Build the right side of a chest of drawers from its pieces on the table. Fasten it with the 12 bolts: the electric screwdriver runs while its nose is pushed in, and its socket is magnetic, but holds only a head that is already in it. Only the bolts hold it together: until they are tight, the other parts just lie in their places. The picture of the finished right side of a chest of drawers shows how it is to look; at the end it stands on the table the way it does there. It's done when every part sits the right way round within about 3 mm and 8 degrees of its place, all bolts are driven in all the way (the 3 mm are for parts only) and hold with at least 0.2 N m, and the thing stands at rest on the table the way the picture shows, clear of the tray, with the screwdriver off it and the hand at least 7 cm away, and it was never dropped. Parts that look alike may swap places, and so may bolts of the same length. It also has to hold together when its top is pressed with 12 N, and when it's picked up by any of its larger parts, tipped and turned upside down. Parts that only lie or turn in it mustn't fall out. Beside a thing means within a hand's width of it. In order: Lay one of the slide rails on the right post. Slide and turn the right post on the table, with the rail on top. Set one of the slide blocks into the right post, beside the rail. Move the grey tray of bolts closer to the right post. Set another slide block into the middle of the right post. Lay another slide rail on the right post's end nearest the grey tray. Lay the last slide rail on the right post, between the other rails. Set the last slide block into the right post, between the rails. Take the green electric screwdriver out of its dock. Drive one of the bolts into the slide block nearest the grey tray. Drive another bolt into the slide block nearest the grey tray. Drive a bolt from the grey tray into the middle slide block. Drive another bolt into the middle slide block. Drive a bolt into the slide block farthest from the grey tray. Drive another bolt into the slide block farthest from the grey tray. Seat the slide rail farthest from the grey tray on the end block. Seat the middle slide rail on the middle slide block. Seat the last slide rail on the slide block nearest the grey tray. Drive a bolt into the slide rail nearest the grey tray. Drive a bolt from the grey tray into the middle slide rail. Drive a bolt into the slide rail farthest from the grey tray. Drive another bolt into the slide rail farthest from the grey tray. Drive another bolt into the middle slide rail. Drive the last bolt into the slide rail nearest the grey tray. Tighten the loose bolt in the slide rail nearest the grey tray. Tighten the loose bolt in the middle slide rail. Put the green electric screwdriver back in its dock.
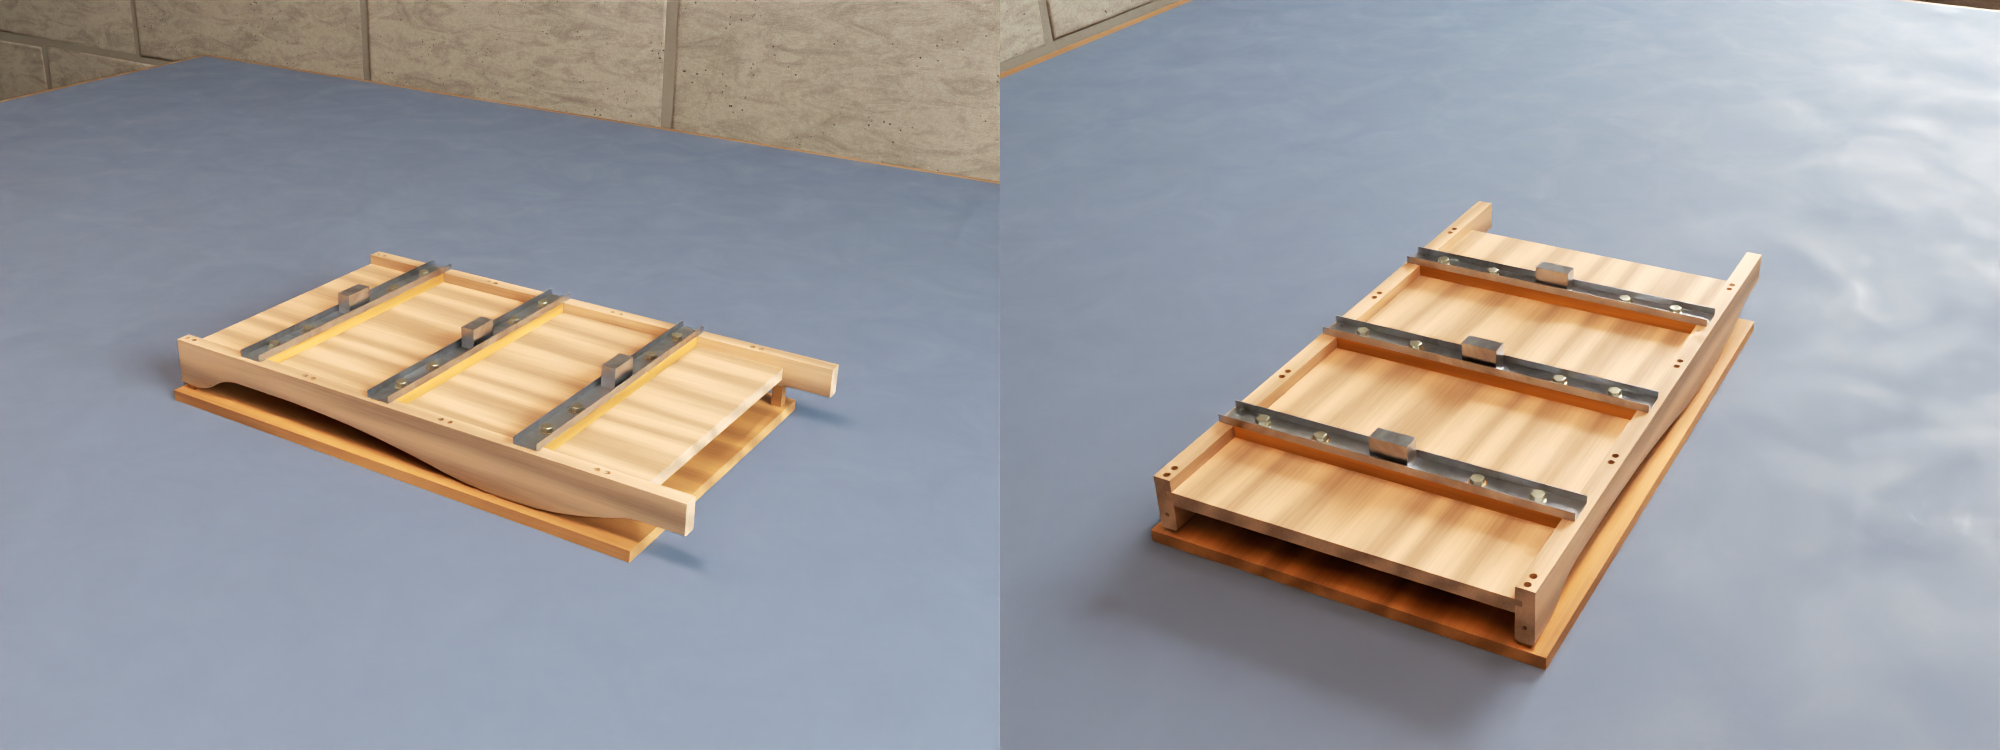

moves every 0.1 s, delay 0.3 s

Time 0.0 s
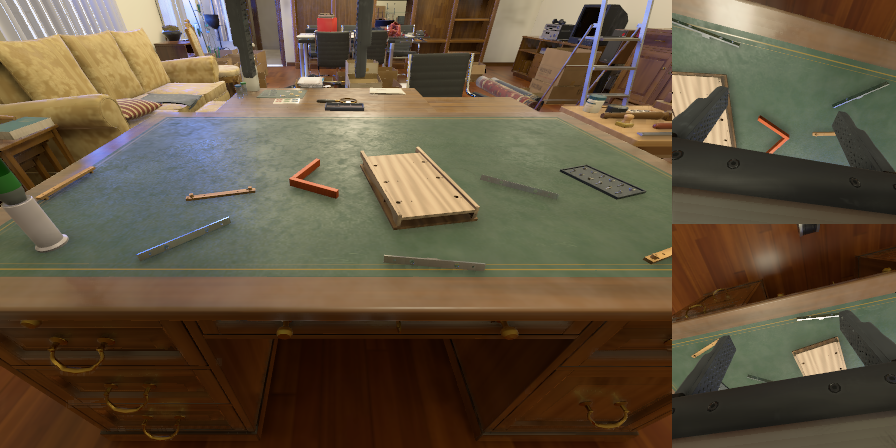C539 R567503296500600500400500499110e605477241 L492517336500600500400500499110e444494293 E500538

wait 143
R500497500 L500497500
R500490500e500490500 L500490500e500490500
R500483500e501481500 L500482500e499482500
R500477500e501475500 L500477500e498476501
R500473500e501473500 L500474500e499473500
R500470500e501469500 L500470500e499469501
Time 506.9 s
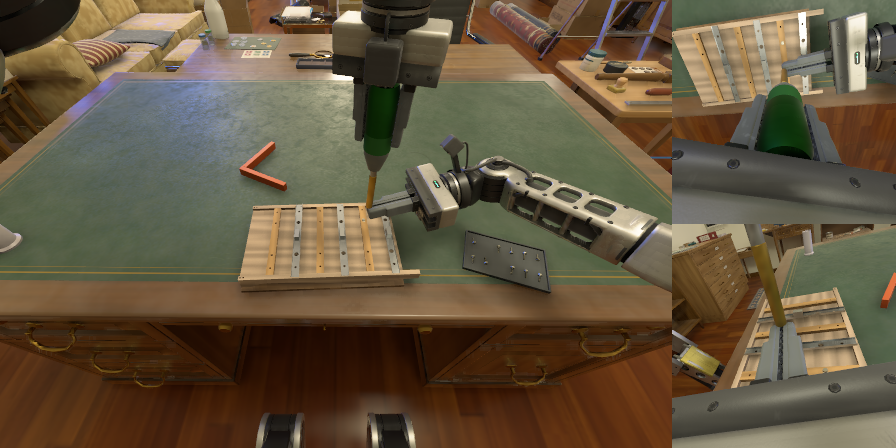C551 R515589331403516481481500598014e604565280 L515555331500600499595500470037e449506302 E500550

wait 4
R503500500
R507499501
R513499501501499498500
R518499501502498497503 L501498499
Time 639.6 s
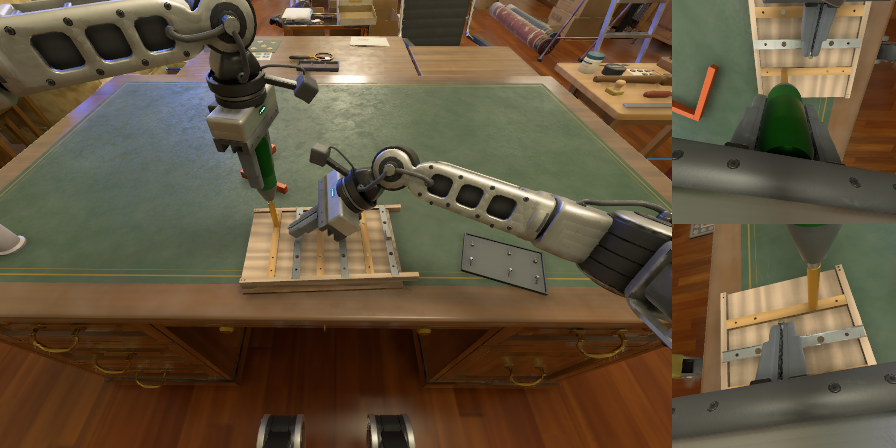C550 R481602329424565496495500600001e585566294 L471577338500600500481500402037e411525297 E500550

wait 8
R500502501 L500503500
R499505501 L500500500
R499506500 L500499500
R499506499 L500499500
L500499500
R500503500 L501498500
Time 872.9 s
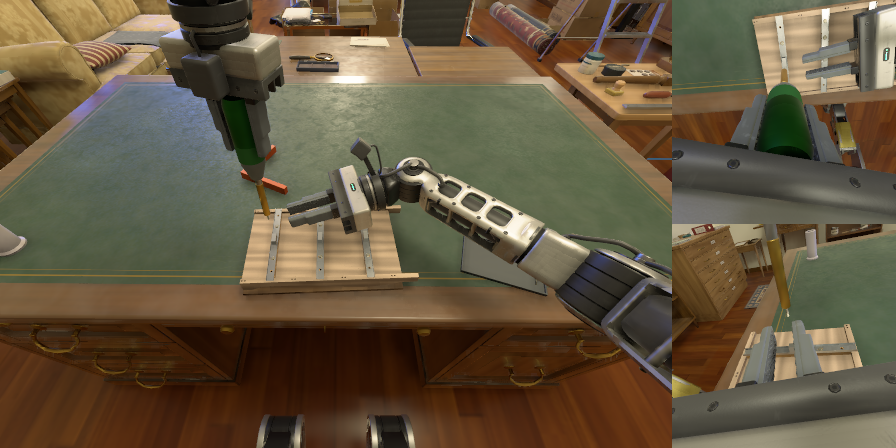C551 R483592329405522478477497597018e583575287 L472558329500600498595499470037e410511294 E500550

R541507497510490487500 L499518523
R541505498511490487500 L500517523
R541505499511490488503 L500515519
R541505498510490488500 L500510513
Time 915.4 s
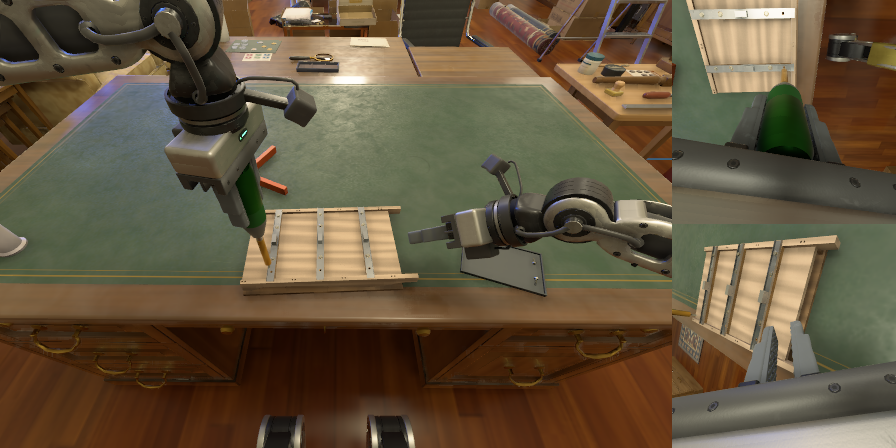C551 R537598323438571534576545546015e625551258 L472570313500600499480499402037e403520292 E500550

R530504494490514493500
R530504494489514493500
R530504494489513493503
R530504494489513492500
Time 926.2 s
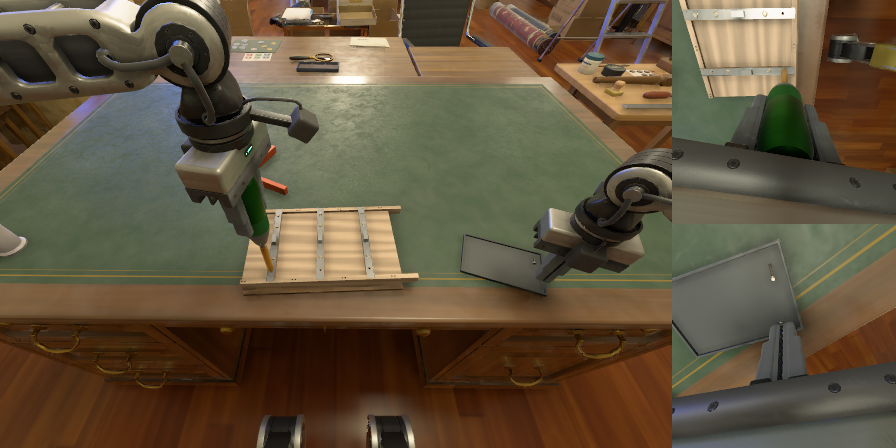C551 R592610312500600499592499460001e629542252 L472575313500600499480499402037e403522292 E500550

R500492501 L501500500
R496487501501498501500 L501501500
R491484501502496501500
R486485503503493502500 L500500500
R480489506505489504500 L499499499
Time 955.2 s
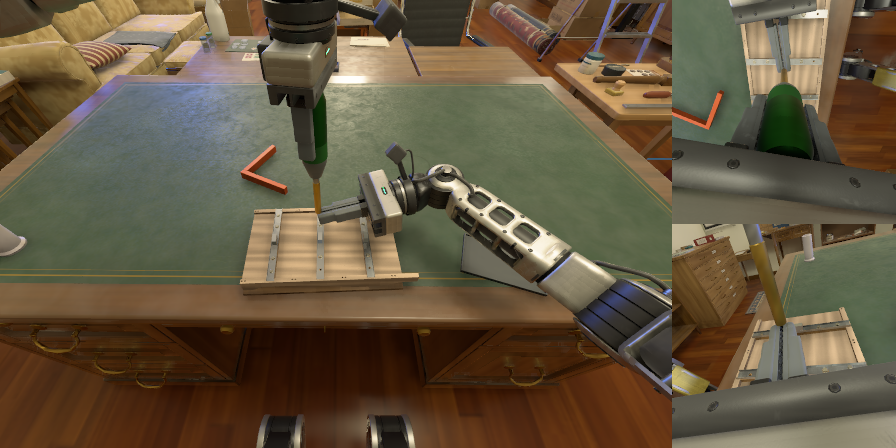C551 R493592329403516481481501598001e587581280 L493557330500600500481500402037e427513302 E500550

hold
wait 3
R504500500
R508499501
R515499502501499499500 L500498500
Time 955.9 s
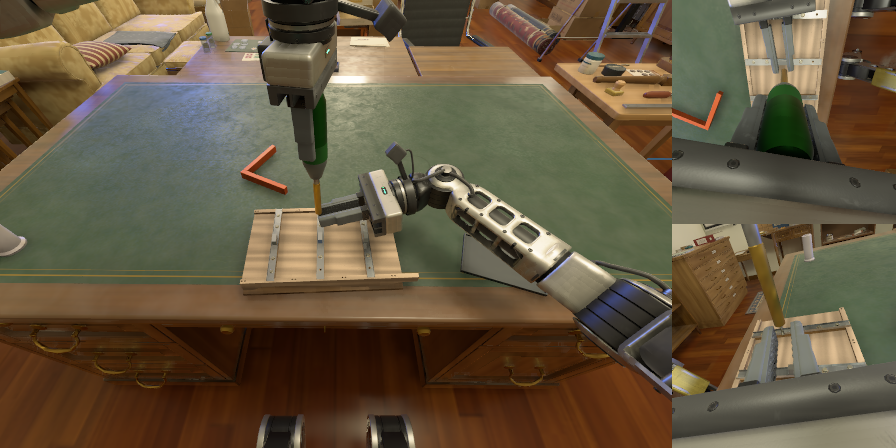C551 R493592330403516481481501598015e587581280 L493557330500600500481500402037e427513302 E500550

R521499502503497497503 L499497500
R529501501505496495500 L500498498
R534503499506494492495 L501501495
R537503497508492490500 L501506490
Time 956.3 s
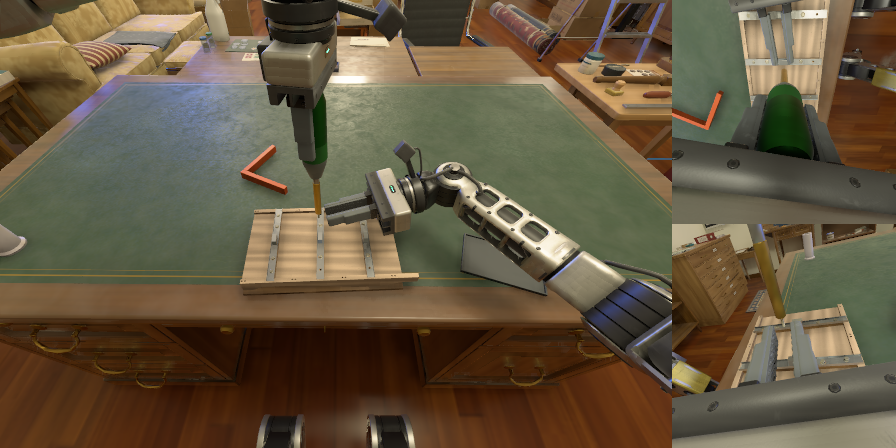C551 R498592330403517480480500598015e589580279 L493557330500600500481500402037e427513302 E500550

R537504496510491488500 L500510485
R536505496510490488500 L500515480
R536506496510490488500 L500518476
R536506495510490487500 L500518476
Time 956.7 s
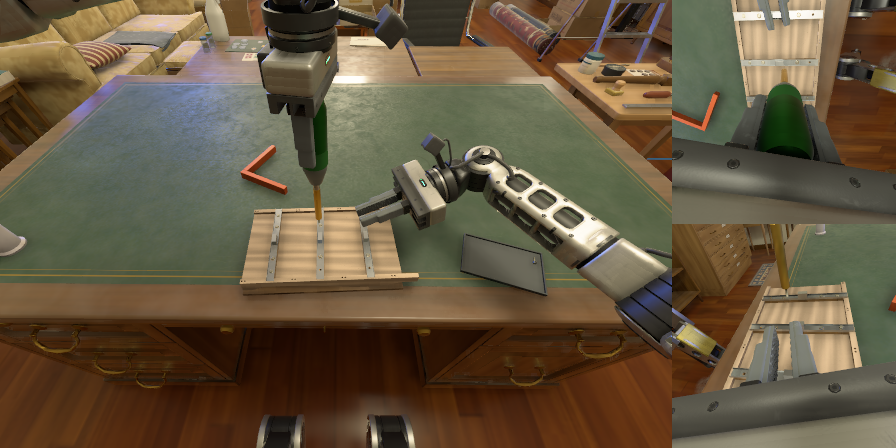C551 R513593330409532474470492595013e596575280 L493559327500600500481500402037e426513302 E500550

R536506494511490487503 L501514479
R536507495511490488500 L501510485
R536507496510490488500 L500507491
R537506497510490487500 L500504496
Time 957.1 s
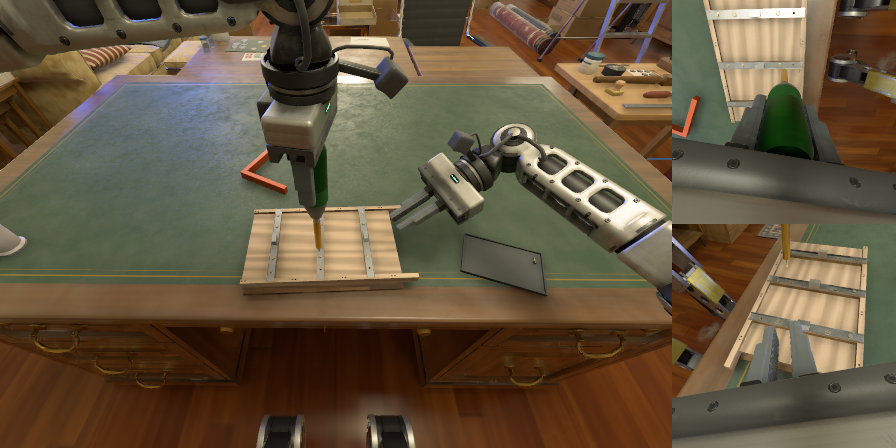C551 R529596328421553468455485588013e602568280 L494567317500600500481500402037e423516301 E500550

R538505498510490487497
R538506498510490487500
R538506498510490487500
R537505498510490488500
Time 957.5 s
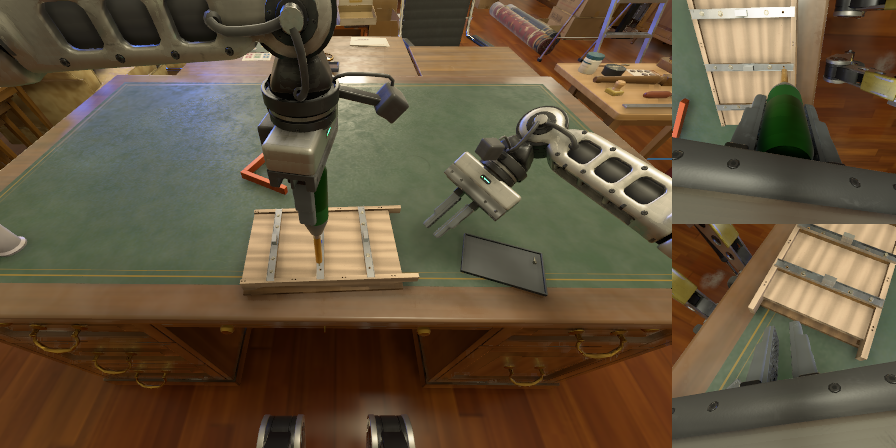C551 R545598327437571468439481577015e608562279 L494570313500600500481500402037e422518301 E500550

R537503499510490488500 L500498500
R537503499511490487500
R538503498511490487503
R538504497510490488500
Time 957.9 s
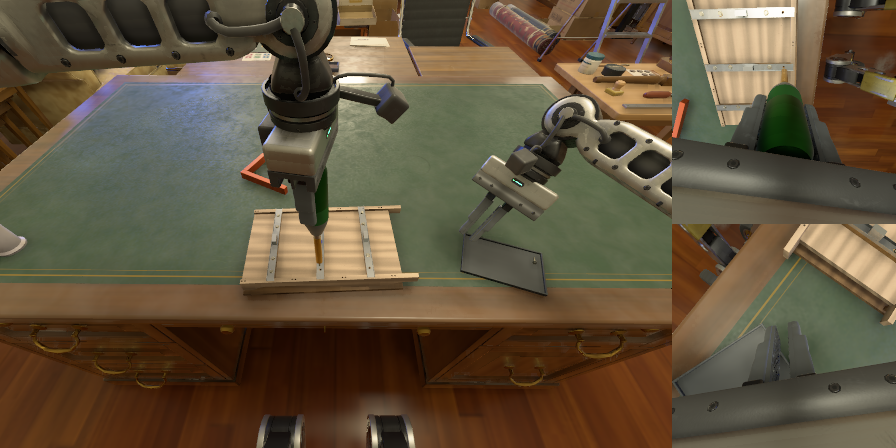C551 R562601326457586472425483564010e613557276 L494570313500600499481500402037e422518301 E500550

R538504498510490488500
R538503499510491488495
R537503501510491488500
R533507501509492489500
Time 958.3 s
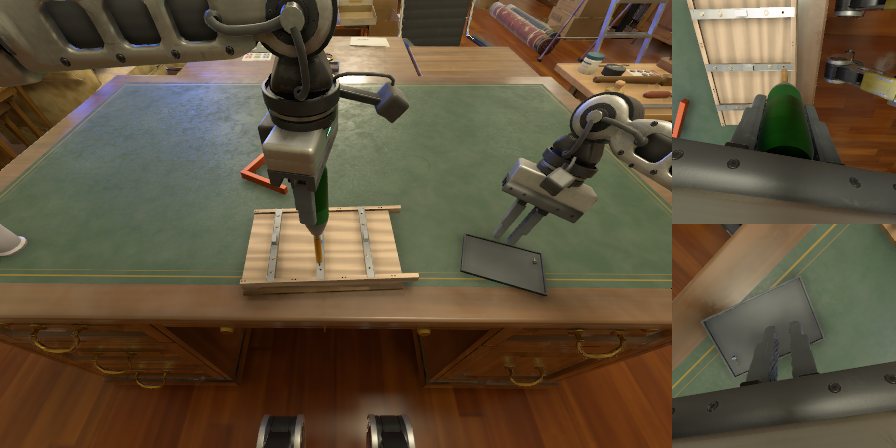C551 R578602326477596482414489549013e619552270 L494570313500600499481500402037e422518301 E500550

R528512501508493490500
R520515500505495493500
R512516500503497496500
R505514500
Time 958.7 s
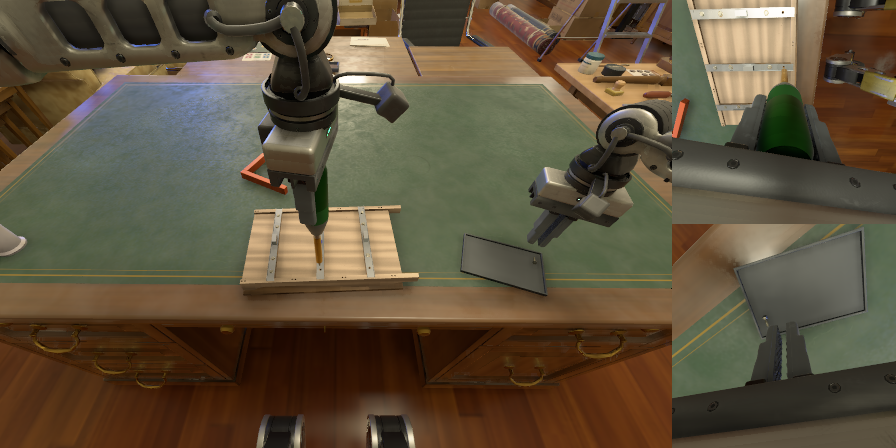C551 R594605326495600495407498536007e624548263 L494570313500600500481500402037e422518301 E500550

R501510500
R499506500
hold
hold
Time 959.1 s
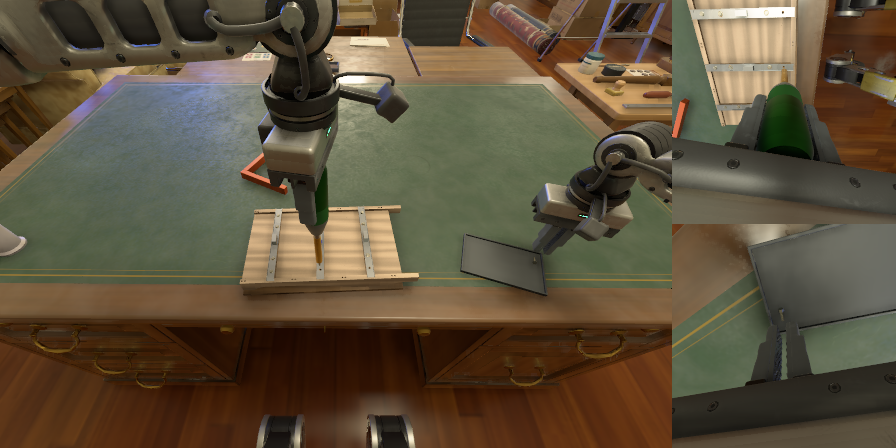C551 R598611326501600499405501533007e625549261 L494570313500600500481500402037e422518301 E500550

hold
hold
hold
hold
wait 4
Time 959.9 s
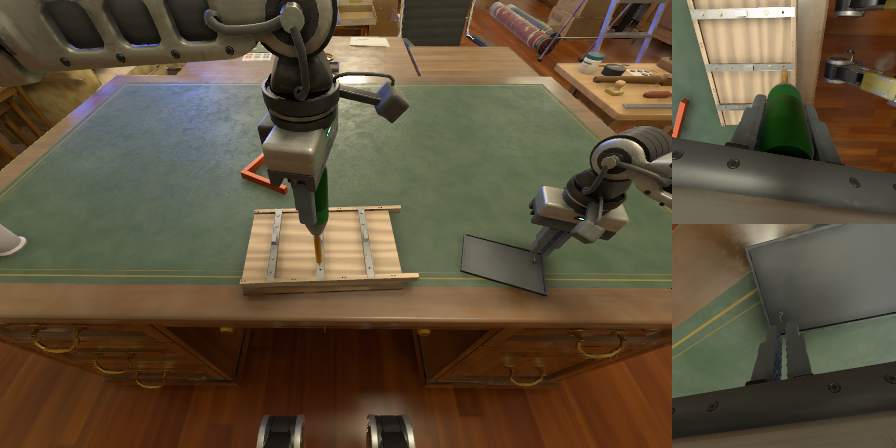C551 R598612326501600499406501533007e625549261 L494570313500600500481500402037e422518301 E500550

hold
hold
hold
hold
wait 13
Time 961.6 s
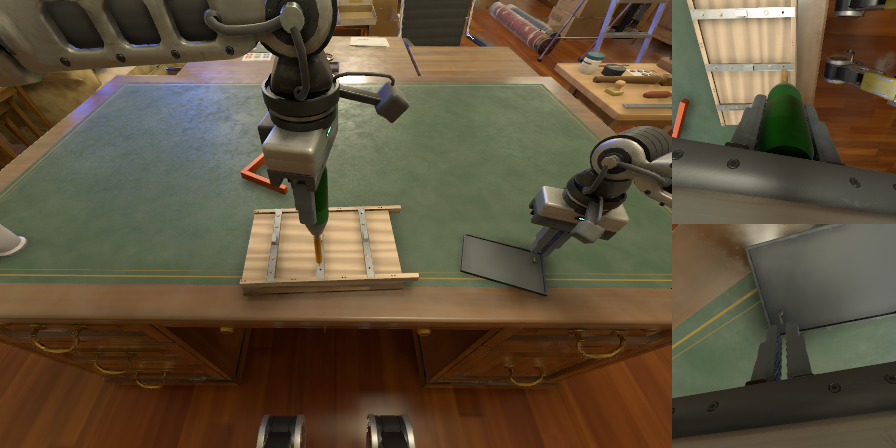C551 R598612326501600499406501533007e625549261 L494570313500600500481500402037e422518301 E500550

hold
hold
hold
hold
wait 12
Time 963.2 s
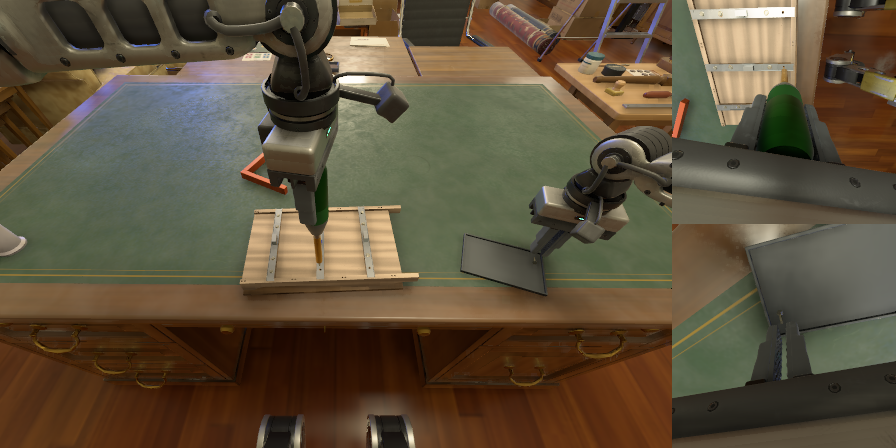C551 R598612326501600499406501533007e625549261 L494570313500600500481500402037e422518301 E500550

hold
hold
hold
hold
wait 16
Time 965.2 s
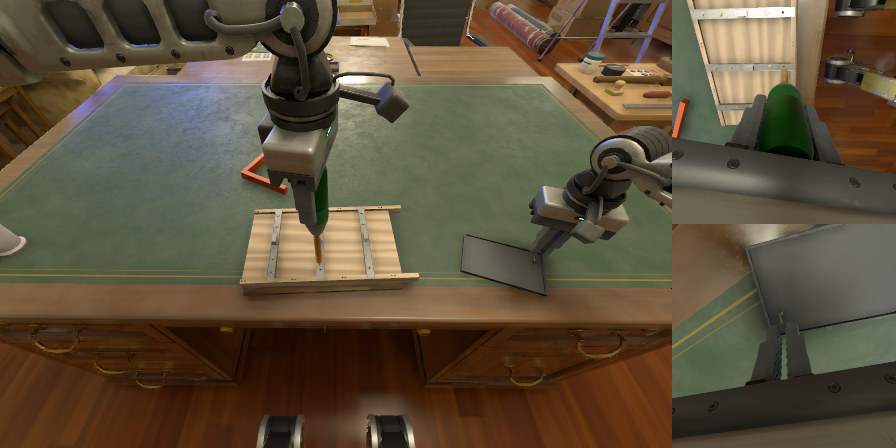C551 R598612326501600499406501533007e625549261 L494570313500600500481500402037e422518301 E500550

R500502499 L500500500
R500506498501500500500 L501502500
R500509499 L501504500
R500509499501500500500 L501506500
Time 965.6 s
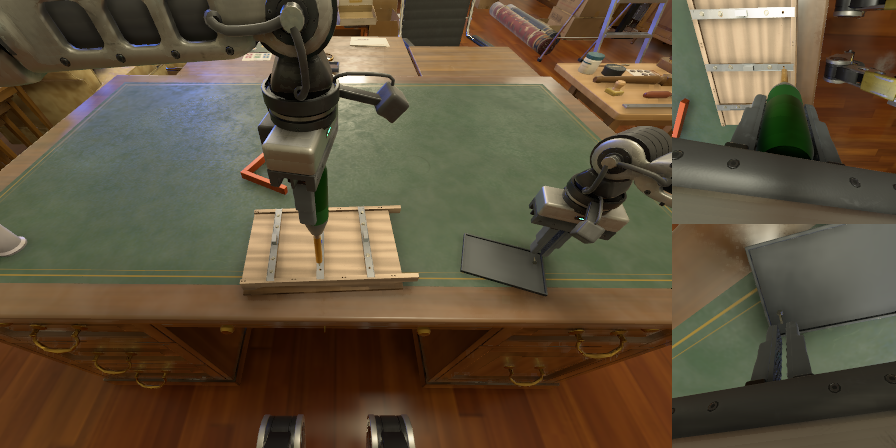C551 R598612326501600499406501533007e625549261 L494570314500600500481500402037e422518301 E500550

R499508499 L501506500
R500506499 L501504499
R500504500 L500502500
R500503500 L499502500
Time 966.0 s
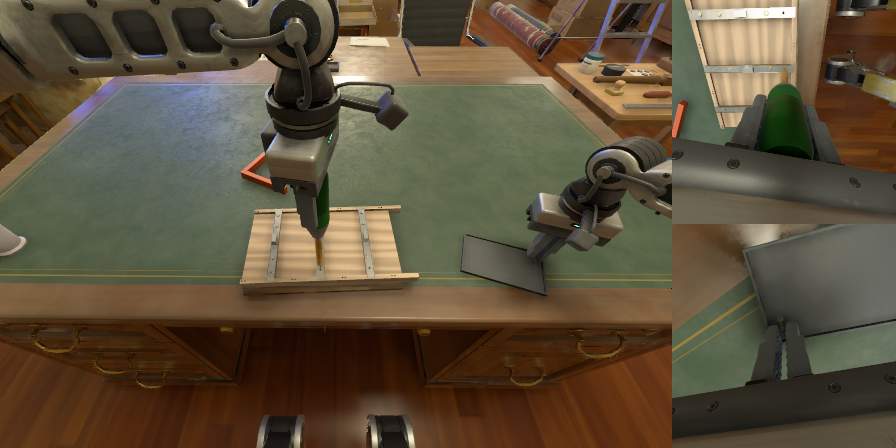C551 R598616326501600500406501533007e625550260 L494572314500600500481500402037e423519302 E500550

L499501501
R500501499500500500493
hold
L499500500
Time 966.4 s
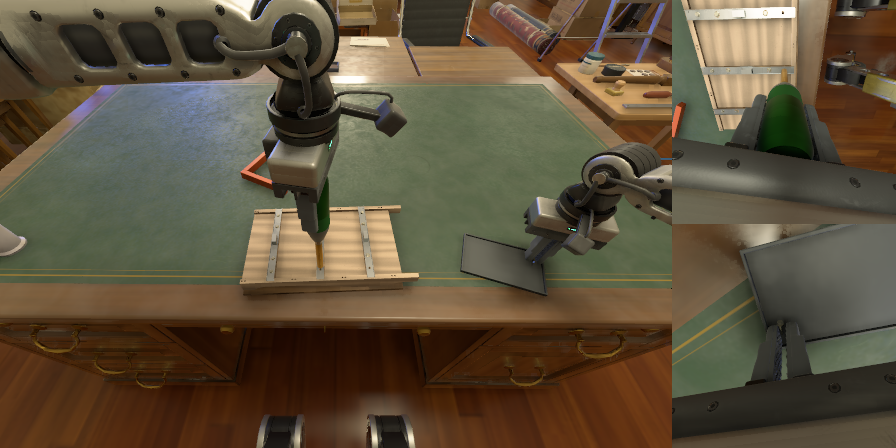C551 R598617326501600500406501533007e625550260 L494574314500600499481500402037e423520302 E500550

L500500499
hold
L501498500
L500498501
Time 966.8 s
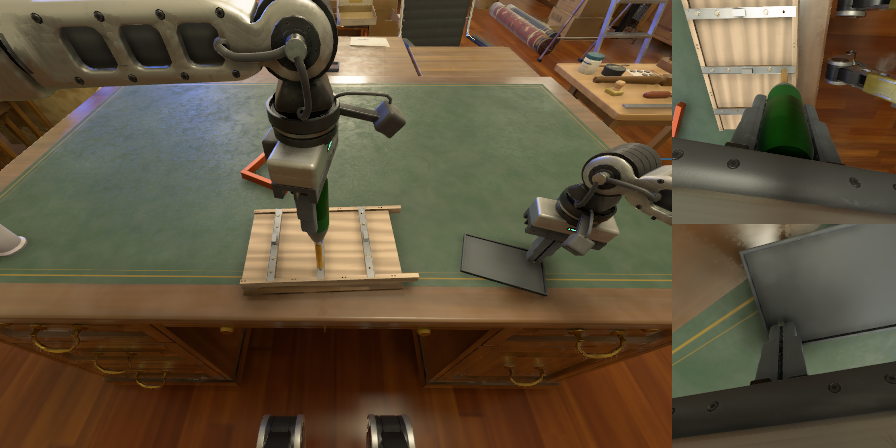C551 R598617326501600500406501533001e625550260 L494574314500600500481500402037e422520302 E500550

R500501500 L499499501
hold
R501499500 L500500499
R501495500 L501500498
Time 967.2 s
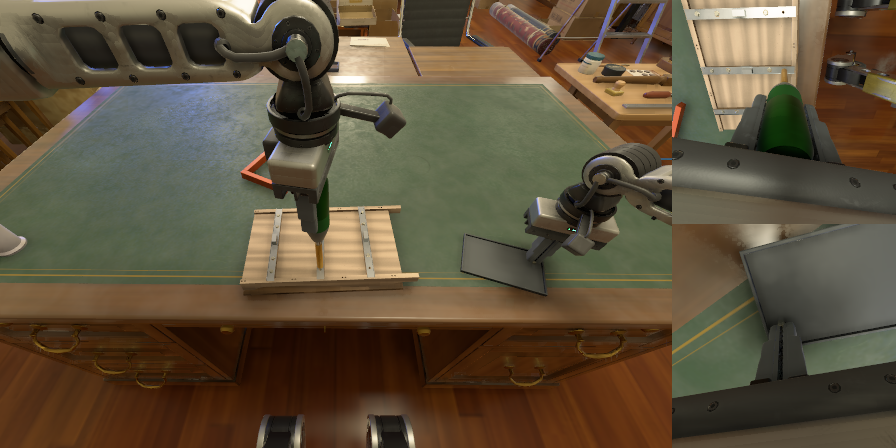C551 R598617326501600500406501533001e625550260 L494574314500600499481500402037e423520302 E500550

R500489500 L501500498
R499485499 L501501500
R500486499
R500490500
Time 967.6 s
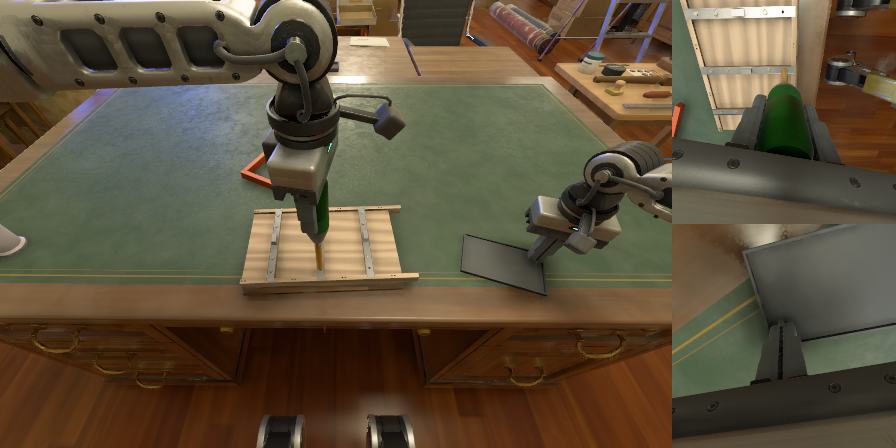C551 R598616325501600500406501533001e625550260 L494574313500600500481500402037e422520302 E500550

R500494500
hold
hold
hold
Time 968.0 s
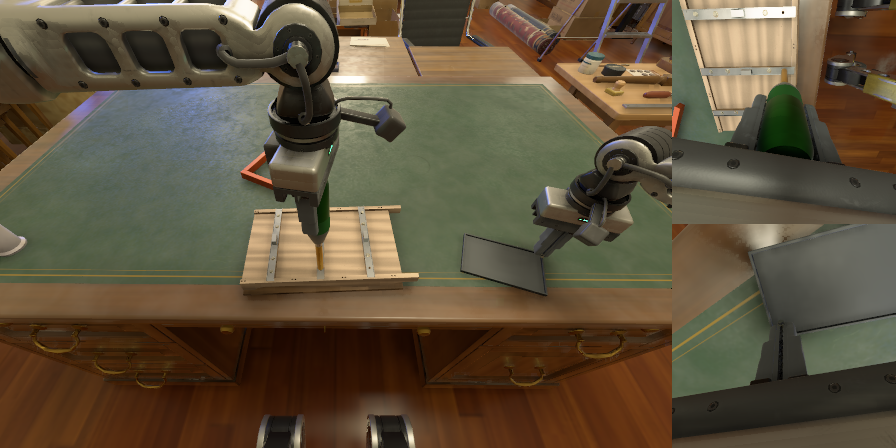C551 R598611325501600500405501533001e626548259 L494575314500600500481500402037e423521302 E500550

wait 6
R500499500
R500495500 L500500500
R499490501500501501500 L500501500
R493486501499502502500 L500501500
R486485500498504503500
R477487500496508505500
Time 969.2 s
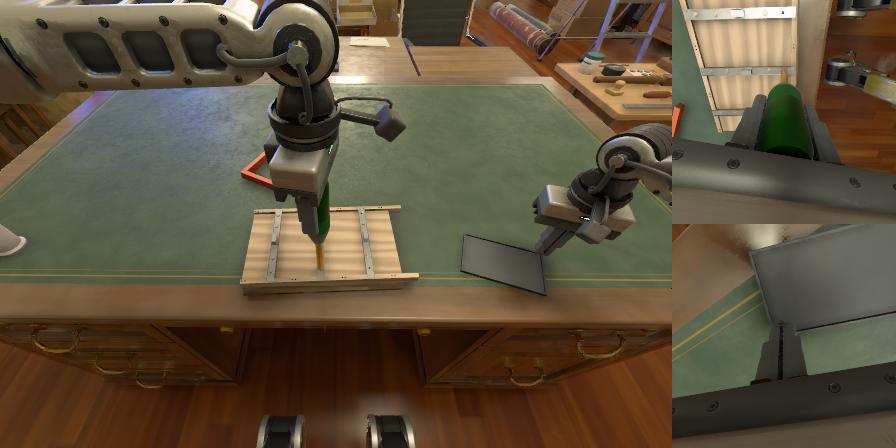C551 R598610325501600500406501533001e626548259 L494575314500600500481500402037e423521302 E500550

R470490501494511507500 L499499500
R463494501493513509500 L500499500
R459497501493514510500 L501500500
R458499501493514510500
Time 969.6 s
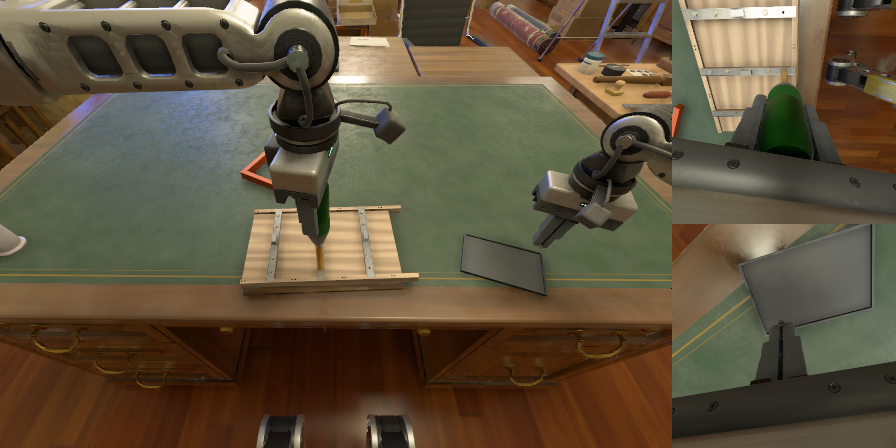C551 R592604326496600497408497540001e625548262 L494576314500600500481500402037e423521302 E500550

R459498502493514510500
R458498503493515510500 L499499500
R458498503493515510500 L498499500
R458499503493514510500 L499499499
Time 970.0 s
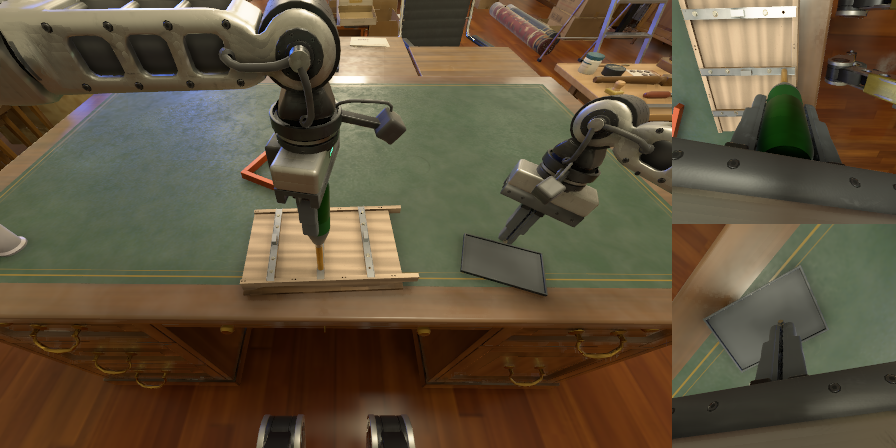C551 R575602326481597489419491558001e620552269 L494576314500600500481500402037e423521302 E500550

R458500503493514510500
R458499502493515510500e490509509 L501500500
R458498502494515510500 L501500501e502497500
R459498503494515510500 L500500501
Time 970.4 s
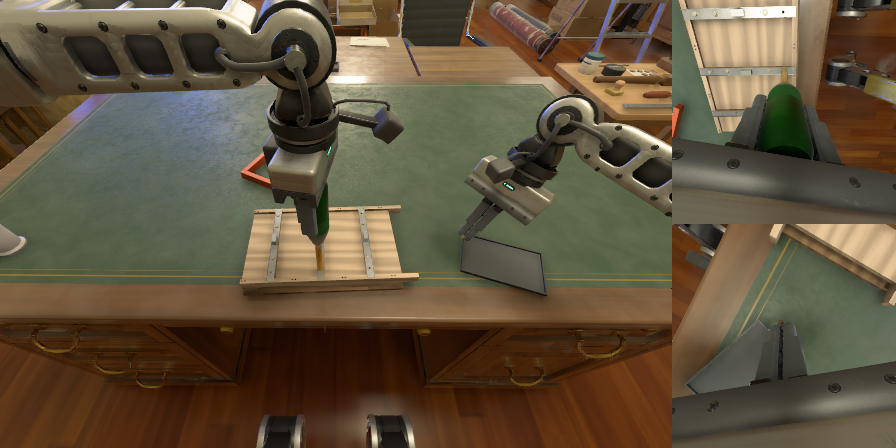C551 R557601327463592484436487575001e614557274 L494576314501600500481500402037e422521302 E500550

R459499504493515510500 L499501501
R459499504493514510500 L499501500
R458498504493514510500 L500501499
R458498503493514510500
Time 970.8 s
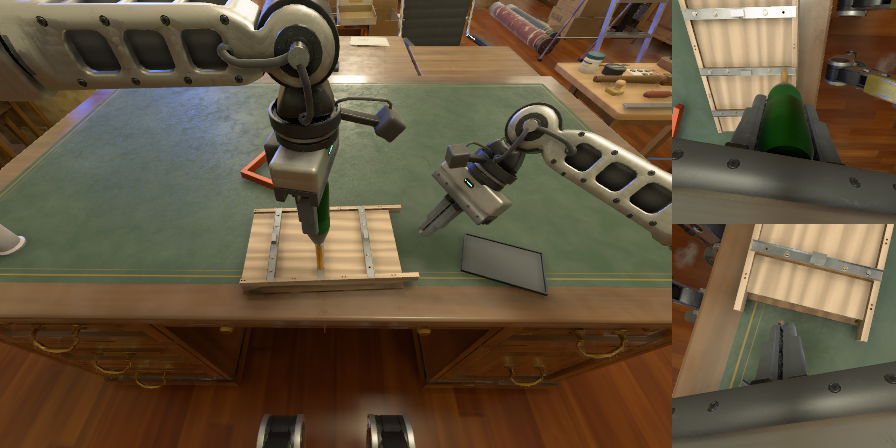C551 R538600328447584485456488589001e610561278 L494575314500600499481499402037e423520302 E500550

R460499503494514510500 L500501500
R464501502495512508500 L500502501
R470504501496510506500 L500503501
R478508501497507504500 L500503500
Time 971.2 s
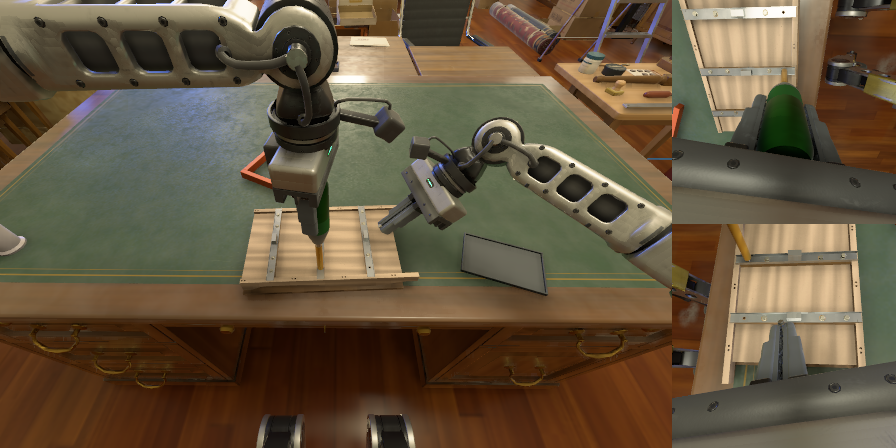C551 R520599329433573489478494597001e603567280 L494575314500600500481500402037e422520302 E500550

R485511501498504503500 L500504500
R491512501 L500505500
R494512500 L500505500
R496509501 L500505500
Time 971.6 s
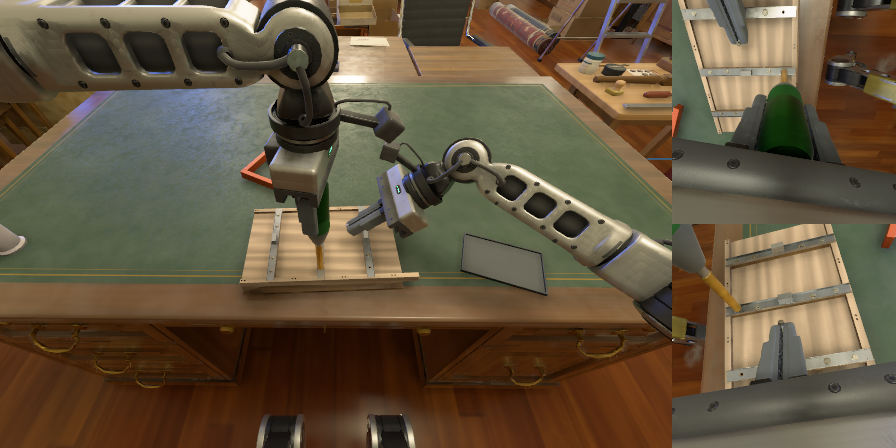C550 R506601330425566495493499600001e598572281 L494576314500600499481500402037e423520302 E500550

R497506501
R499503500
hold
L500504500
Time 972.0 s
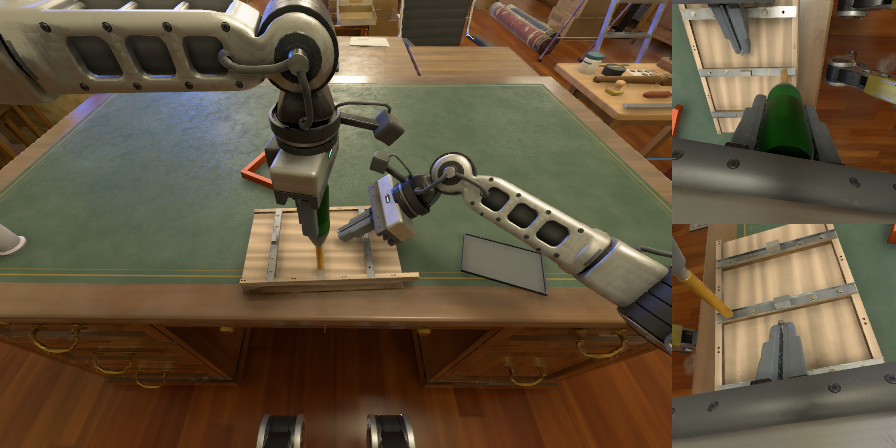C550 R503606330424565496495500600001e596574281 L494576314500600500481500402037e423521302 E500550

hold
hold
L500504499
L500504500
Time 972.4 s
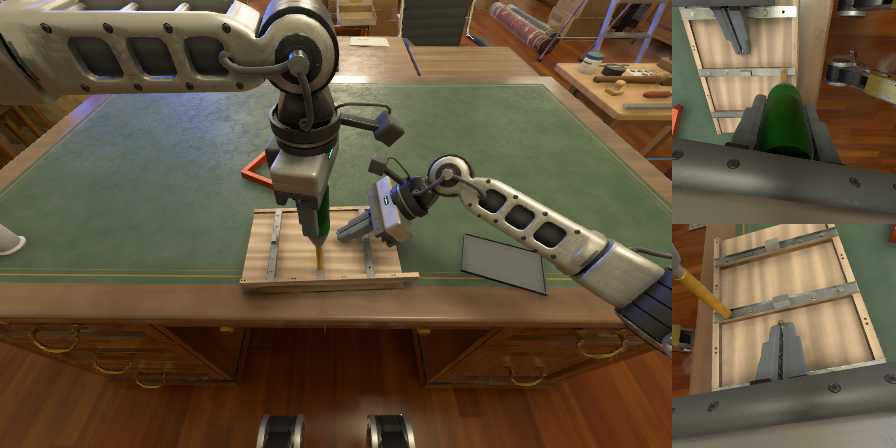C550 R503607330424565496494500600001e595575281 L494576314500600500481500402037e423521302 E500550

hold
L500504500
hold
hold
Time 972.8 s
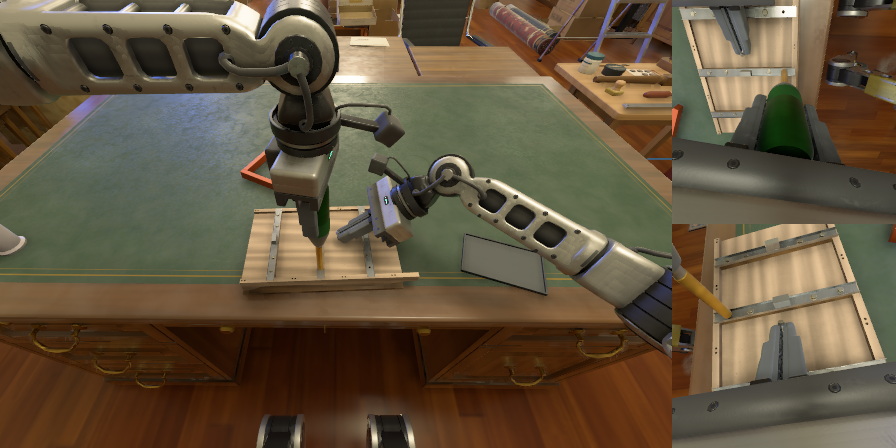C550 R503607330424565496494500600001e595575281 L494577314500600500481500402037e423521302 E500550

L500504500
hold
L500504499
hold
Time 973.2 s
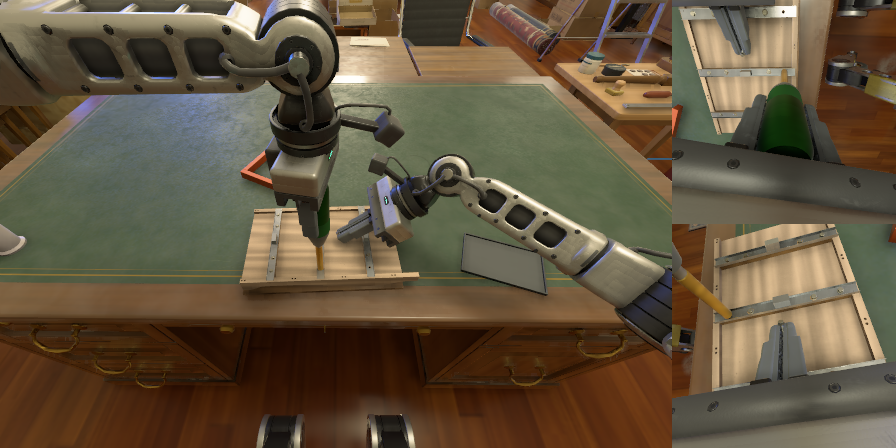C550 R503607330424565496494500600001e595575281 L494577314500600500481500402037e423521302 E500550

hold
L500504500
L500505500
hold
